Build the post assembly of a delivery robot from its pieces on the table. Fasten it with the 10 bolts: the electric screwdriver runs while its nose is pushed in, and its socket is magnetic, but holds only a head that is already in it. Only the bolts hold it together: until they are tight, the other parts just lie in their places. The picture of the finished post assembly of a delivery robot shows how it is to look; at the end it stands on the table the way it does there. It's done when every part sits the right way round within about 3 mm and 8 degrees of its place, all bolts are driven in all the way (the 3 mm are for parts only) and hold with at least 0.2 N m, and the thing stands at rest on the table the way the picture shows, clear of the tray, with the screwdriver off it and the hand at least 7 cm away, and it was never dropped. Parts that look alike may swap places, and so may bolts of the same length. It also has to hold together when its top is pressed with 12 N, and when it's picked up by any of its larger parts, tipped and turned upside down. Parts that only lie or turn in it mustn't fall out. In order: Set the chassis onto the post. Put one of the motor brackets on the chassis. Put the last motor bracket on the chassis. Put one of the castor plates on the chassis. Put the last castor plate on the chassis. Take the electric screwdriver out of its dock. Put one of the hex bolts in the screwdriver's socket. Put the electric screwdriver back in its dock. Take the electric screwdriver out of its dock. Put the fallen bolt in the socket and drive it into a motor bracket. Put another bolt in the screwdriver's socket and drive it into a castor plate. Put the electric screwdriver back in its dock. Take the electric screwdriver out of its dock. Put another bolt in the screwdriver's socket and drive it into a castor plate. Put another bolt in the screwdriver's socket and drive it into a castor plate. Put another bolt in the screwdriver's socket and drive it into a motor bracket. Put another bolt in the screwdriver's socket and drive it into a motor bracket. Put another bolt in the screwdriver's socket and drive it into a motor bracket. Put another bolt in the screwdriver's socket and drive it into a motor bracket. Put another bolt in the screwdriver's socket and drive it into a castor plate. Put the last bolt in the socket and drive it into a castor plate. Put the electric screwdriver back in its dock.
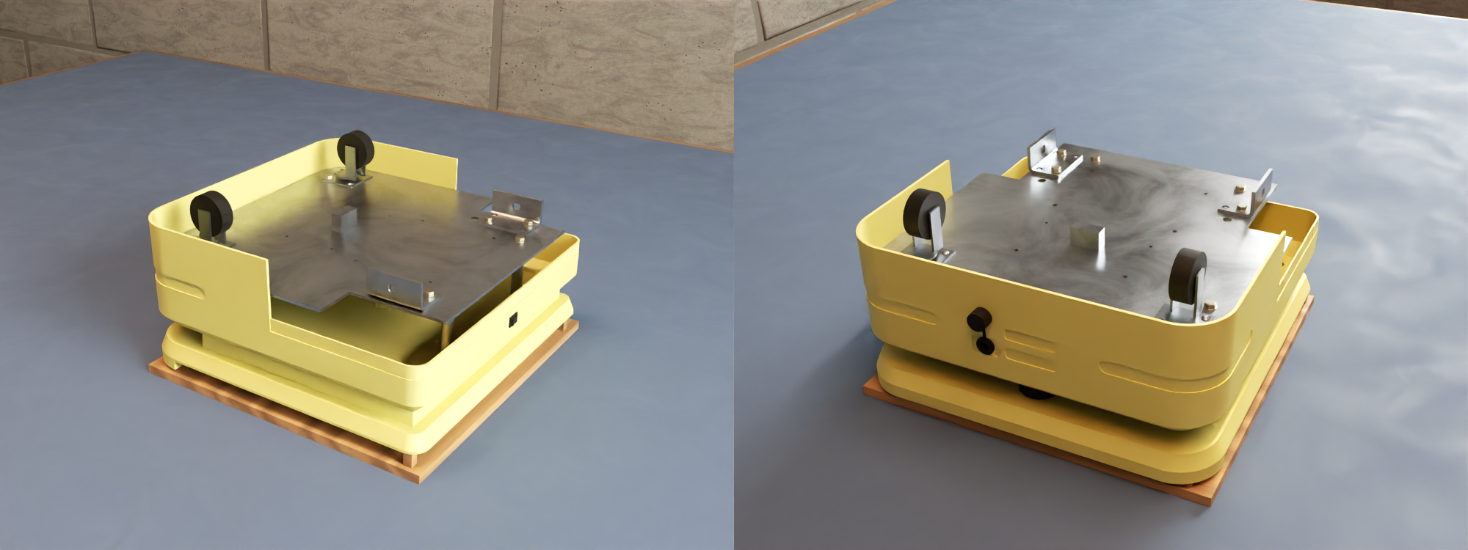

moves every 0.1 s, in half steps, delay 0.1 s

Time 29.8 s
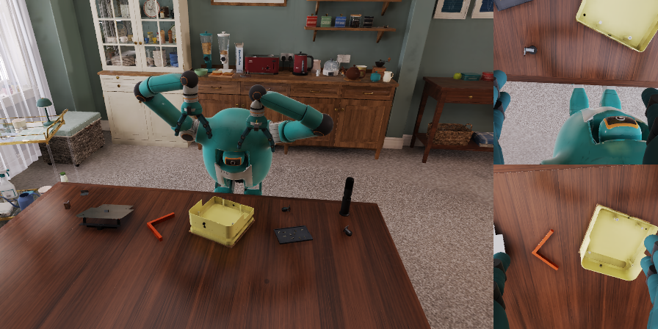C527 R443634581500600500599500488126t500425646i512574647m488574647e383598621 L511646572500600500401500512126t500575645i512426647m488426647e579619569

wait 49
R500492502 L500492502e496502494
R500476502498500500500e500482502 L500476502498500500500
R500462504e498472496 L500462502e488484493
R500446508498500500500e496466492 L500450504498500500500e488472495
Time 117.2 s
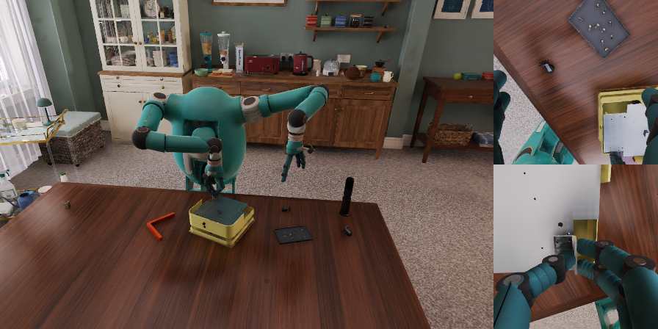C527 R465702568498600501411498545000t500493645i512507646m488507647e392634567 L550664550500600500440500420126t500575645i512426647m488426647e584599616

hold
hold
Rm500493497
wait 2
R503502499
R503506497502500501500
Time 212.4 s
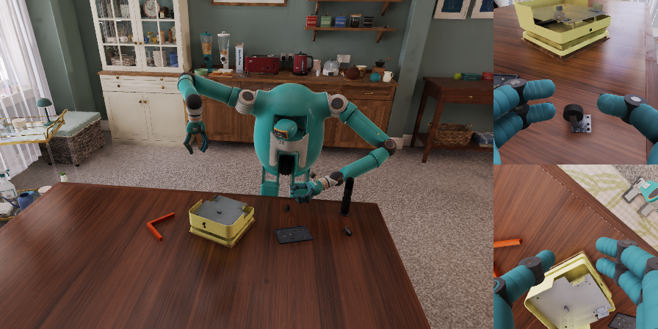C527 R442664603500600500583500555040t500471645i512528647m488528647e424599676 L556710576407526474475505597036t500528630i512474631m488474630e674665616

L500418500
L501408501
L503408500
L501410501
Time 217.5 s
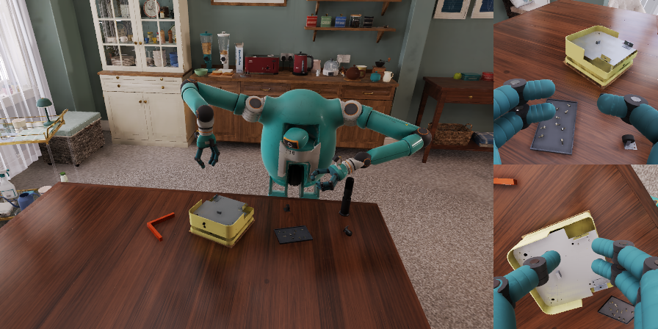C527 R459668572499600501569500573027t500478644i512522645m488522645e432601641 L574674544410536475472496596036t500528630i512474631m488474630e695636584

R542522493503464500500t500496502i500503502m500503502 L547494493519492488500
R540522491501464499500i500504502m500504502 L547492493518492487500
R553528488503456497500 L558494497524492484500
R568534483504444499500 L572490497528488480500
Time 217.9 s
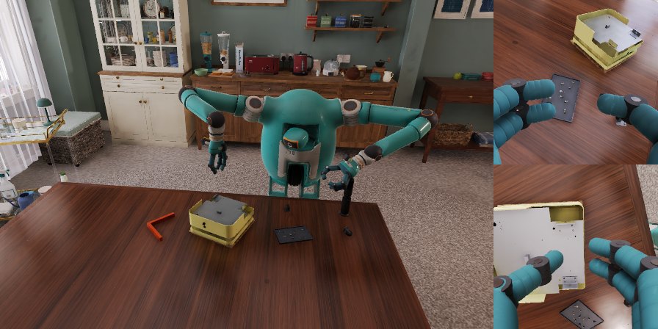C527 R470673571499600503544498590026t500478645i512522646m488522646e431607632 L585673542416548475464486592036t500528630i512474631m488474630e698619588

R575536482506440498500 L579488499530484479500
R578534482506440498500 L581486501528482478500
R579536486504438496500e523546421 L581486504528482478500
R581536489504438496500 L581488504528482478500
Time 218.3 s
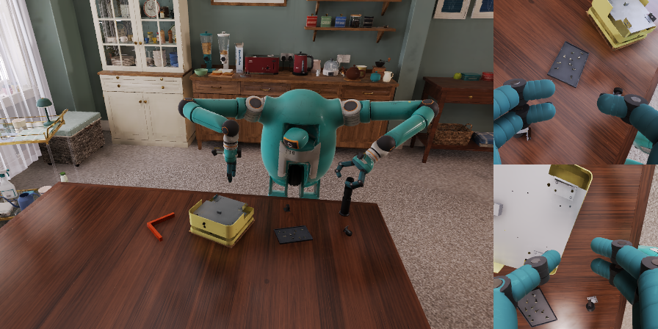C527 R486681567498600506501494600029t500476645i512523647m488523647e433619616 L602671542427565479451473583036t500528630i512474631m488474630e702610598

R581536492504440496500 L579490505525480477500
R582534497503440495500 L579488505524478476500
R582538502503440495500 L580490509524476476500
R585538508503440495500 L580490512523476474500
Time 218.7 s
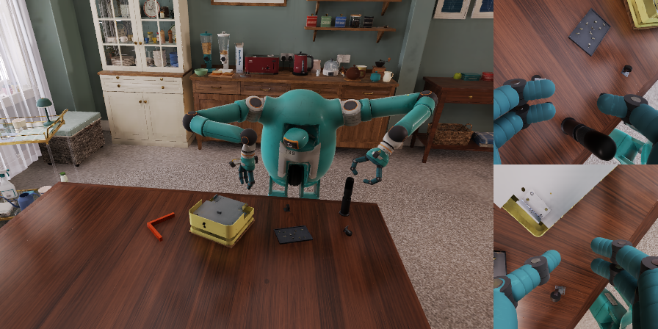C527 R504689566498600509455491589029t500476645i512523647m488523647e441629599 L621669544443580483434468568036t500528630i512474631m488474630e703604607

R583536515506440495500 L580490512523476474500
R580532518506440495500 L577488512522474473500
R580532515506440492500 L577488509519474473500
R579532513505440490500 L578488506517474474500
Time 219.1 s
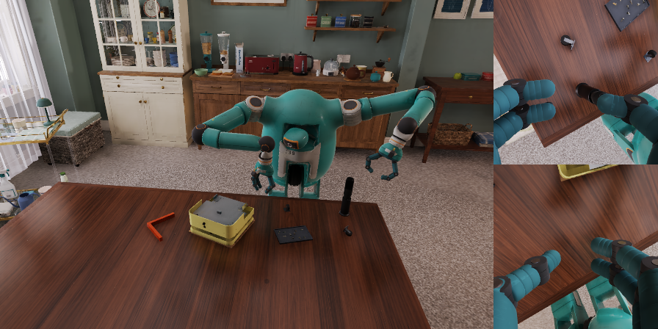C527 R522697568497599512419490558029t500476645i512523647m488523647e453639585 L639667546462592489417472548036t500528630i512474631m488474630e703600613

R576536513505440490500 L579490505516472473500
R573540510506440492500e565526464 L579492505515472471500
R572538506506440492500 L575492503513474472500
R571532502505442490500 L571492502510476475500
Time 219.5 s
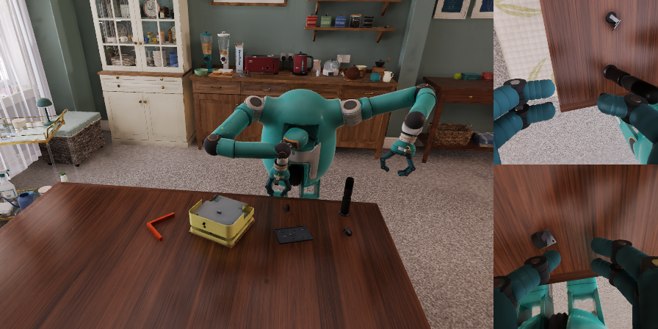C527 R539705571497599515401494515029t500476645i512523647m488523647e467646576 L657664548484599495405486526036t500528630i512474631m488474630e703599616

R557526501503456492500 L554498500507480481500
R538516501502470496500 L534498499504488486500
R520508501500484497500 L516498500503494492500
R506504500
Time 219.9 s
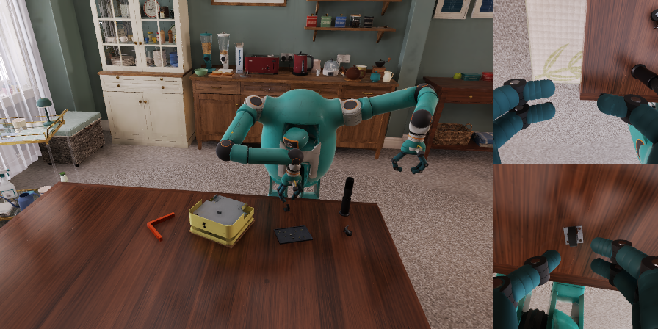C527 R552711572496598517402499479029t500476645i512523647m488523647e480650570 L670663548499600499401500511036t500528630i512474631m488474630e703599615

hold
hold
hold
hold
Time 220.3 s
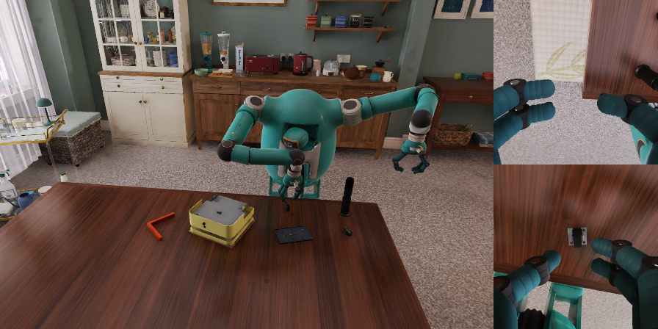C527 R552711572496599517402500478029t500476645i512523647m488523647e480650571 L670663548500600500401500511036t500528630i512474631m488474630e703599615

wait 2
R500502500
R499508501
R499516501
R499530501
R498538504
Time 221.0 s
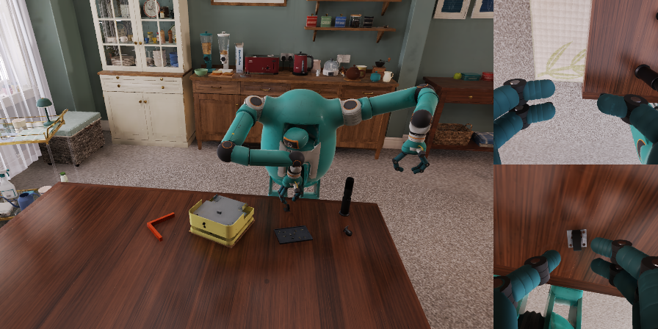C527 R552714572496599517402500478029t500476645i512523647m488523647e480651571 L670663548500600500401500511036t500528630i512474631m488474630e703599615

R498532504
R498522504
R497518503
R498514504
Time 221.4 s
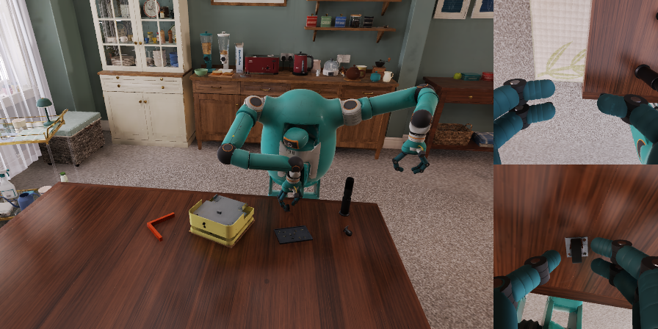C527 R552720573496599517402500478029t500476645i512523647m488523647e480655573 L670663548500600500401500511036t500528630i512474631m488474630e703599615

R500510503
R500506500
hold
hold
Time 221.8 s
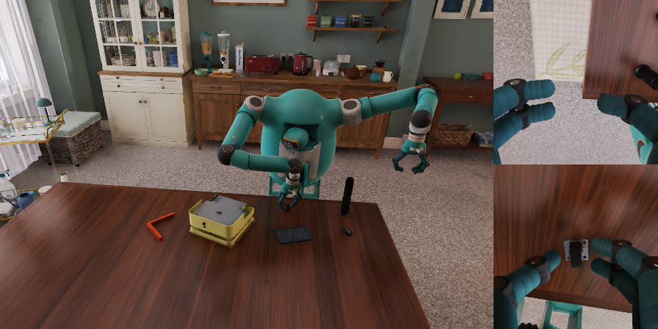C527 R551722573496599517402500478029t500476645i512523647m488523647e480656573 L670663548500600500401500511036t500528630i512474631m488474630e703599615

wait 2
Rt500504500i500496500m500495500
Rt500505500i500495500m500494500
Rt500505500i500495500m500494500
Rt500505500i500495500m500494500
Rt500505500i500495500m500494500
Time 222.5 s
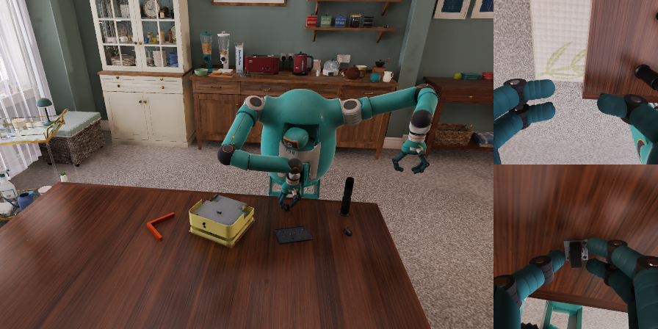C527 R551722573496599517402500478017t500482645i512517647m488516647e480656573 L670663548500600500401500511036t500528630i512474631m488474630e703599615

Rt500505500i500495500m500494500
Rt500505500i500495500m500494500
Rt500505500i500495500m500494500
Rt500501500i500499500m500498499
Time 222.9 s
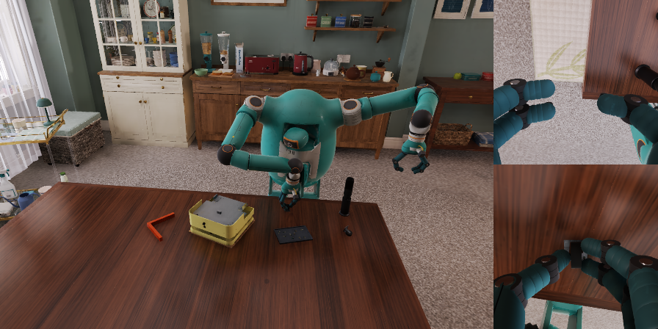C527 R551722573496599517402500478009t500486646i512513647m488511648e480656573 L670663548500600500401500511036t500528630i512474631m488474630e703599615

Rt500505497i500496498m500495497
Rt500510496i500493497m500492496
Rt500513494i500491496m500490496
hold
